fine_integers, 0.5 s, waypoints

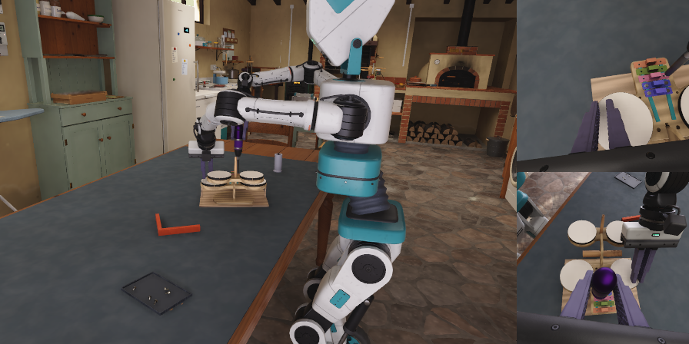R 488 -160 1005, -12 59 -80, 98 21 1, 35. L 586 -73 854, 19 -47 -86, -92 -39 0, 13. Base. Camera -5 1240 1311, 27 -92 -29, -96 -29 4
48782,-16003,100489,-16253,-20093,-5578,3474,58565,-7350,85416,23124,-15391,6292,1263,0,0,0

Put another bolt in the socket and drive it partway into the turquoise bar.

48815,-16276,99484,-16248,-20078,-5575,2499,58472,-7318,84921,23099,-15444,6188,1267,-46,-3,0
